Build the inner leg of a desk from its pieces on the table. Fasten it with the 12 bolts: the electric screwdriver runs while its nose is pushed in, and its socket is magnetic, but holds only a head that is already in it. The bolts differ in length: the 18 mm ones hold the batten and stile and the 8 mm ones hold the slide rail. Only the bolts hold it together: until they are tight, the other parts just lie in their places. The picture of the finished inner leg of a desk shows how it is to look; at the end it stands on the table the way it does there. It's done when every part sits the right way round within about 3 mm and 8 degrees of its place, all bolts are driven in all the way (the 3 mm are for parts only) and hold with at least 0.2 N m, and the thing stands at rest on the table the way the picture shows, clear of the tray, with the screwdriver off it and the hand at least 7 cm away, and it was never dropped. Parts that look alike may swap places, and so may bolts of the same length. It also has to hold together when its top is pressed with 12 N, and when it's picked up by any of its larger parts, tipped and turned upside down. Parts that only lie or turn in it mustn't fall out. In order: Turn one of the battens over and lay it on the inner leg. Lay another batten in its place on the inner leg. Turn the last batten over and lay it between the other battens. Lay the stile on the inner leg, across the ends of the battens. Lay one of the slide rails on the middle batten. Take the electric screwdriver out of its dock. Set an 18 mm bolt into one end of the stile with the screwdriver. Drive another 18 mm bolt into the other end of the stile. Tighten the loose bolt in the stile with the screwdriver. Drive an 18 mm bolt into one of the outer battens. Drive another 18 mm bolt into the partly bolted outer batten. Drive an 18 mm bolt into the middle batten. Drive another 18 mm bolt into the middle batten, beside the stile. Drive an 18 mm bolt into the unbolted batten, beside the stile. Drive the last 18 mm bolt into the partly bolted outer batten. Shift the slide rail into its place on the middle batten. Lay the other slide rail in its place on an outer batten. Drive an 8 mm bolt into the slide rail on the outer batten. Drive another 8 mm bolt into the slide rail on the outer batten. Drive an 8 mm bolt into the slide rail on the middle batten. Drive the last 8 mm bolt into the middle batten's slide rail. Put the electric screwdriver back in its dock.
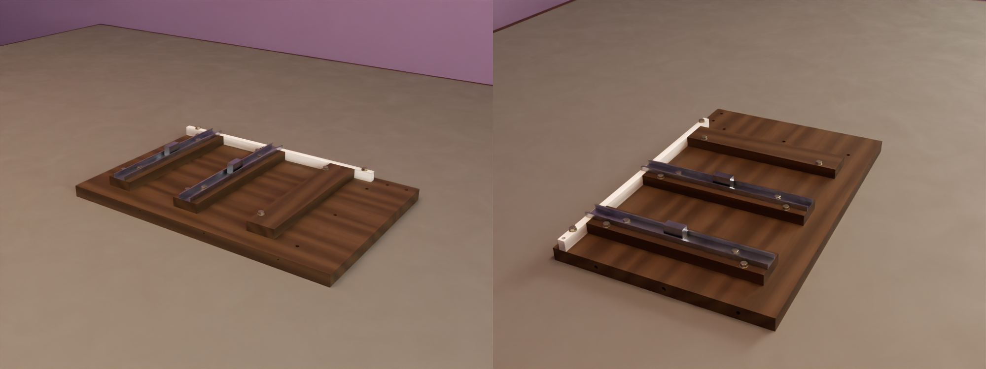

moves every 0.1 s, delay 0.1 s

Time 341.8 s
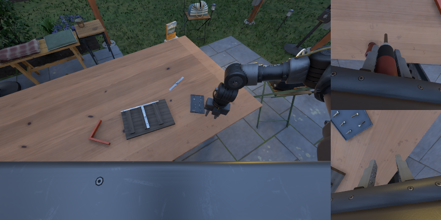C560 R566666329500600499594500466040e615564315 L362628251500600500594500535032e351532198 E500560

hold
hold
hold
hold
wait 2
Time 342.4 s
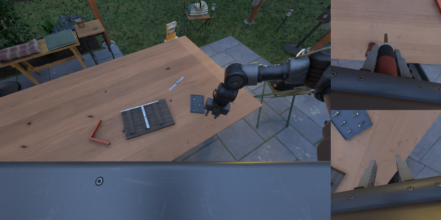C560 R566666329500600499594500466040e615564315 L362628251500600500594500535032e351532199 E500560

hold
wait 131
R500501502500503500503
R499503506500509500500
R498506512500518500493
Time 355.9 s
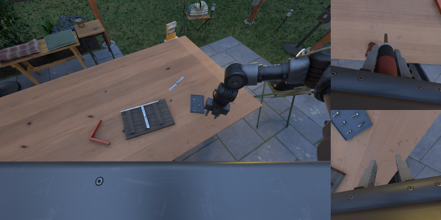C560 R566666330500600499594500465040e615565315 L362628251500600500594500535032e351532199 E500560

R498508519500528500493
R497510523500534500500
R496510525500536500494
R496510525500537500500
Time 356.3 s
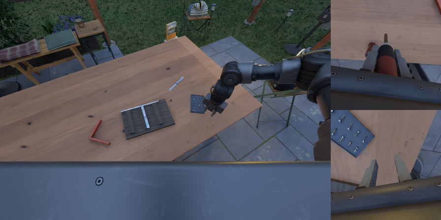C560 R565669337500600499574499433036e612568316 L362628251500600500594500535032e351532199 E500560

R495510526501537499500
R495510525501537499493e482510506
R495510526501537500500
R496513524500534500492
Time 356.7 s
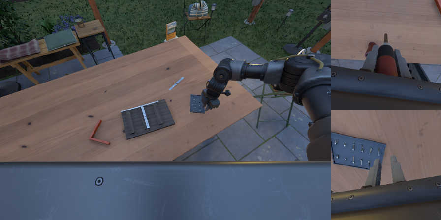C560 R562674348500600499527499404020e605574318 L362628251500600500594500535032e351532199 E500560

R497518521500531500500
R497520515501522500500
R499518507501510500500
R500512502
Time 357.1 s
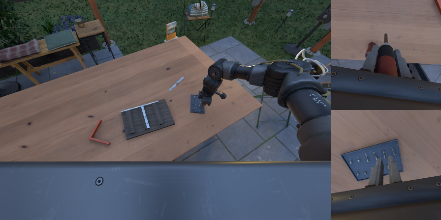C560 R561681357500600499483499401012e597581320 L362629251500600500594500535032e351532199 E500560

R500506499
hold
R501500500
hold
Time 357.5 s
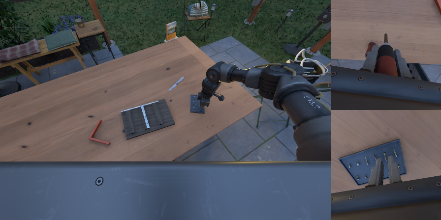C560 R560685357500600500481500402012e595583319 L362629251500600500594500535032e351532199 E500560

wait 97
R500500500500500500496
R499504500500501500500
R498508500
R497511500500501500500
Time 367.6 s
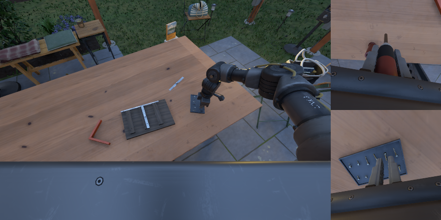C560 R560685358500600500480500402006e595584319 L362629251500600500594500535032e351532199 E500560

R497513500500501500500
R498511500500501500500
R500506501
hold
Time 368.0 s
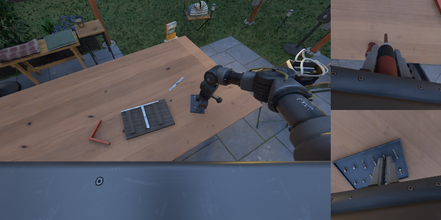C560 R559690358500600499479499402006e592587319 L362629251500600500594500535032e351532199 E500560

R501501499
R501501499500500500497
hold
hold
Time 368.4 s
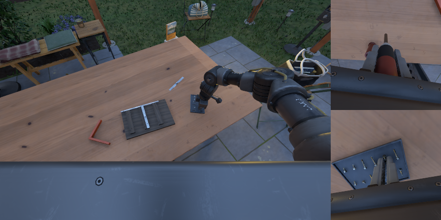C560 R559691358500600500479500402006e592587319 L362629251500600500594500535032e351532199 E500560

hold
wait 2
R500501500500500500497
hold
hold
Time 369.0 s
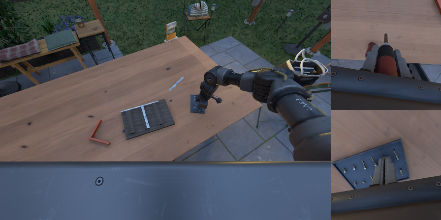C560 R559691358500600500479500402002e592587319 L362629251500600500594500535032e351532199 E500560

hold
hold
hold
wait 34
R500499499 L501500501
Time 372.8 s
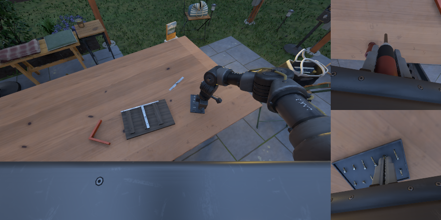C560 R559691358500600500479500402002e592587319 L362629251500600500594500535032e351532199 E500560

R500494499 L505502505
R499486500500499501500 L510505510
R495477498501493503500 L516510520
R491472496502486506500 L522514529
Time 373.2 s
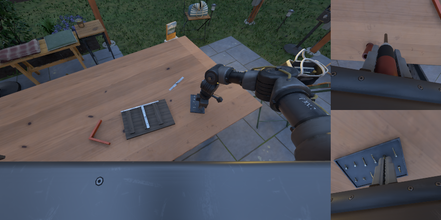C560 R559687357499600500481500402002e593586319 L365631255500600500594500535032e349533202 E500560

R487474493502480509500e523481498 L527517534
R485479491503476511500 L530518536
R484482490505474512500 L532517537
R484484490507474512500 L534515535
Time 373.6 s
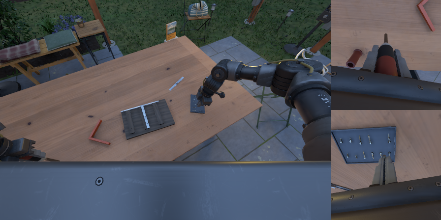C560 R553676354485599502512504401002e603578318 L377638269500600500594500535032e343544222 E500560

R484486490508474511500 L536512533
R484488491509475511500 L537510532
R484489491510476511500 L539509531e514526563
R484490490511476511500 L541507531e519516566
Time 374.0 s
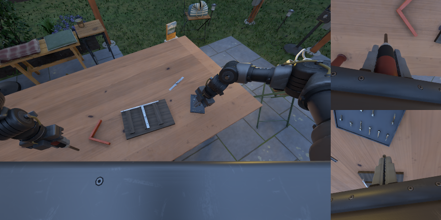C560 R546670350468595505546521414002e612576315 L392644284500600500594500535032e343559248 E500560

R484491490512476511500 L542505529e524506566
R484492489513477510500 L543505525e528500564
R484492490514477510500e512501492 L544502524e533493562
R484493490515478510500 L545500523e538487560
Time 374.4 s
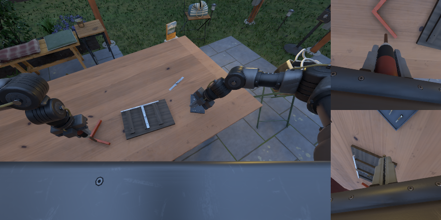C560 R539666345452587508568543440002e618576310 L410646296500600500594500535032e353563277 E500560

R484493491517479510500 L545500523e543482557
R485495490518479510500 L547500523e548478554
R486495490518480509500 L546499522e550478548
R485494490519481509500 L546498522
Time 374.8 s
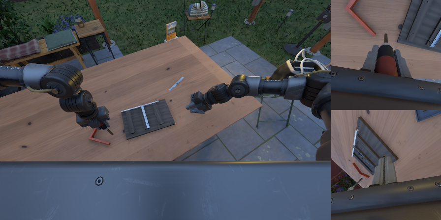C560 R532664341437577510573564477002e622579307 L430647306500600500594500535032e372557302 E500560

R485496489520481509500 L546497520e547494532
R484494490521482509500e503508491 L548494520
R484496489522483509500 L548494517
R484496490523484509500 L550491515e552484522
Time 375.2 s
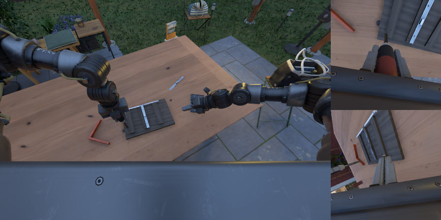C560 R525661337424564512565574518002e625583303 L450646315500600500594500535032e393552317 E500560

R485499489523486509500 L548489513
R485498490524486509500 L548485512e548484513
R485499490524487508500 L547483507
R484499490525488508500 L547481505
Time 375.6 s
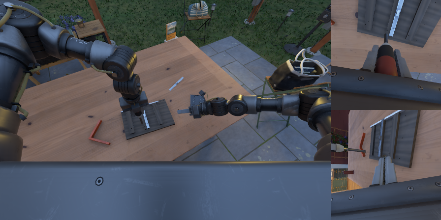C560 R518661332414549514547568555002e624589300 L471642321500600500594500535032e414547325 E500560

R484501489526490508500 L547481503
R485502490526491508500 L547481502e546480501
R486505490526492508500 L545482502e545475497
R487506489527492508500e488522496 L539486501
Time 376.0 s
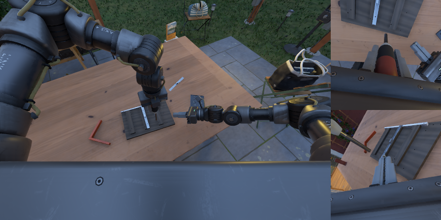C560 R512662328407532516530546584002e621597297 L491634322500600500594500535032e434541327 E500560

R485508489527494507500 L522497500
R483508491526495507500 L507506500
R478510492523496506500 L499507500
R476509495519498505500
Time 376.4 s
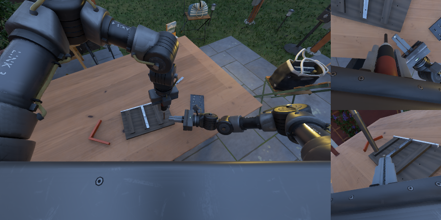C560 R505665324402515516518512598002e615606295 L499633322500600500594500535032e444537327 E500560

R481508498510499503500
R488505500503500501500
R494502500
R498501500
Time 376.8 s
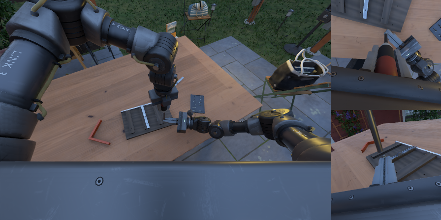C560 R498668323402509516516500599002e607614294 L499633323500600500594500535032e444538327 E500560

hold
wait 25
L499500500
L498503502
L498506503
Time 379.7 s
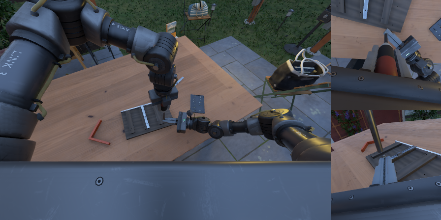C560 R498668323402509516516500599002e606614294 L499633323500600500594500535032e444538327 E500560

L498507503
L499506502
L500505501
L500505500
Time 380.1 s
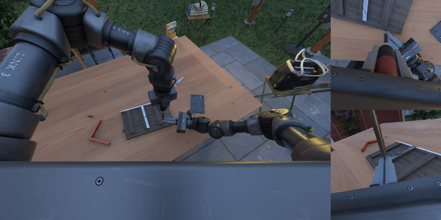C560 R498668323402510516516500599002e606614294 L498636324500600500594500535032e444540327 E500560

L499506499500500500500
L498506499
L498505499
hold
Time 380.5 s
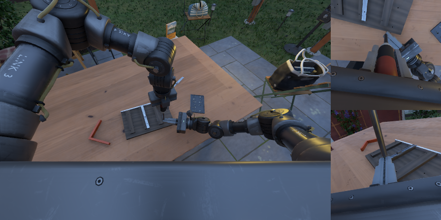C560 R498669323402510516516500599002e606614294 L498638324501600499594500535032e444541327 E500560

hold
hold
hold
L500501500
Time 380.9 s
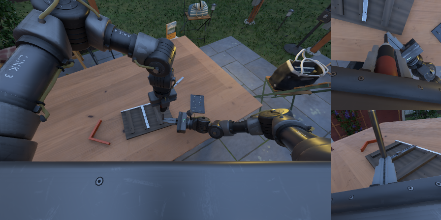C560 R498668323402510516517500599002e606614294 L498638324500600499594500535032e444542327 E500560

L500498500
L500496499
hold
hold
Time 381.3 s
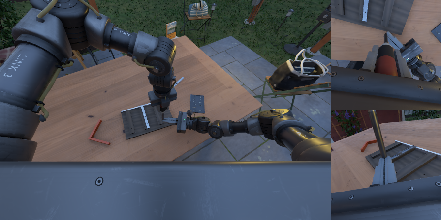C560 R498668323402509516516500599001e606614294 L498637324500600499594500535032e444541327 E500560

hold
R500500500
hold
hold
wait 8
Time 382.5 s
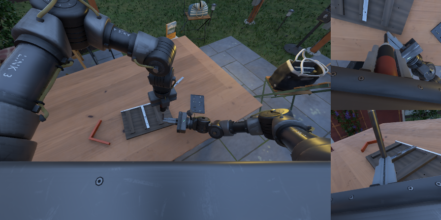C560 R498668323402509516516500599001e606614294 L498637324500600500594500535032e444541327 E500560

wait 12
R500500500500500500514
R500500500500500500512
hold
hold
hold
R503500499
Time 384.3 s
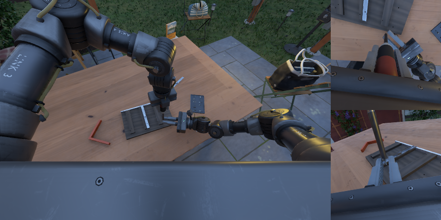C560 R498668323402509516516500599013e606614294 L498637324500600499594500535032e444541327 E500560

R507500498
R512499497 L500497500
R515499497 L500496501
R513499498
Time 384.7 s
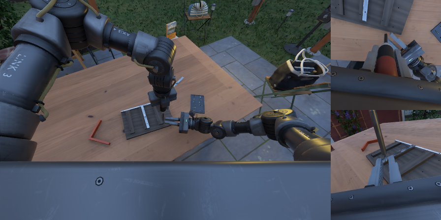C560 R502668323402509516516500599013e609613293 L498637324500600499594500535032e444541327 E500560

R510499499 L499499500
R509501504500500496500 L493499502
R511503510499500490500 L486500505
R518506520498500482500 L475502509e478497500
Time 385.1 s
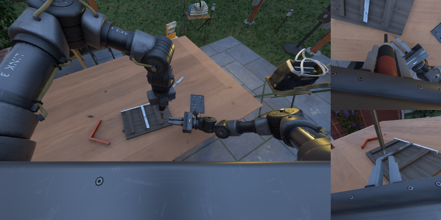C560 R506668324402513516517500599013e612611293 L496636325500600500594500535032e442540327 E500560

R526509529497499474500e510454529 L466503512
R532511535497498469500 L459503514
R535510538497498467500 L454504515
R537510537496498465500 L452505515
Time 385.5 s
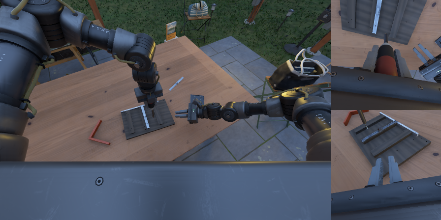C560 R518672336414550514514497599013e616594304 L481638330500600499594500535032e430540327 E500560

R538509536496499465500 L452504516
R539509536496498465500e470464529 L453505517
R541509538495498464500 L453504517
R542507540495498465500e448478527 L455503518e467498489
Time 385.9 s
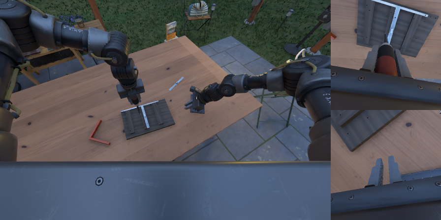C560 R535676353449586508510496599013e608575316 L461641337500600499594500535032e411541324 E500560

R541507540495498466500e440490523 L455503518
R535511532495498470500e438506516 L456504517
R527514524496498476500 L457506516
R514515512498499486500e461522501 L463510514
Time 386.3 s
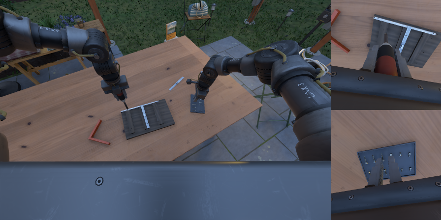C560 R552680368492600501506499600013e586570325 L442642344500600499594500535032e398541319 E500560

R504513503 L472514510
R501509498 L486514505
R501504499500500500500 L497511500
L501506499
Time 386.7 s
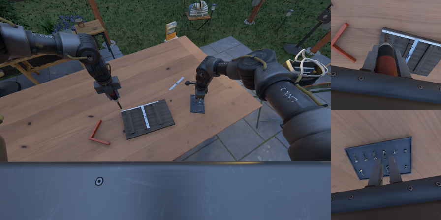C560 R554684370500600500506500600013e576577325 L431649348500600499594500535032e392545316 E500560

R499500499
hold
hold
hold
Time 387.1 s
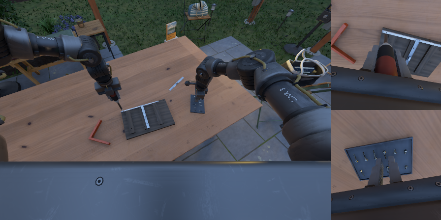C560 R554685370500600500506500600013e576577325 L432650348500600499594500535032e392546317 E500560

hold
hold
hold
hold
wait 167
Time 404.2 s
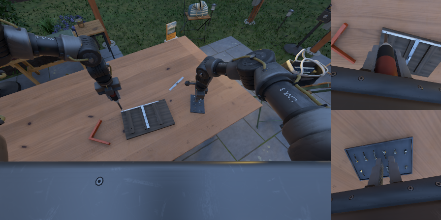C560 R554685370500600500506500600013e575577325 L432650348500600499594500535032e392546317 E500560

hold
hold
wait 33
R500501500500500500495 L501500500
R500504499500501500500 L501503501
